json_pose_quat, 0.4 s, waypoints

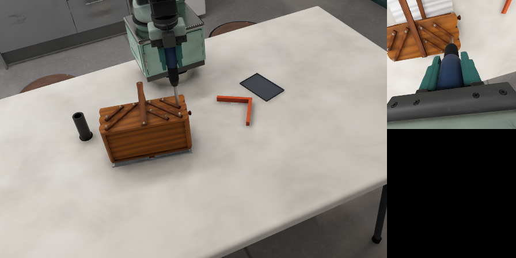R 398 -101 324, 0 0 -100, 22 98 0, 34. Camera 1240 -337 920, -67 22 -70, 39 92 -8
{"arm": {"position": [0.398, -0.101, 0.324], "rotation": [0.000, 0.111, 0.994, 0.001], "gripper": 0.034}}

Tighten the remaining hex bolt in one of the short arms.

{"arm": {"position": [0.398, -0.101, 0.320], "rotation": [-0.001, 0.111, 0.994, 0.001], "gripper": 0.001}}
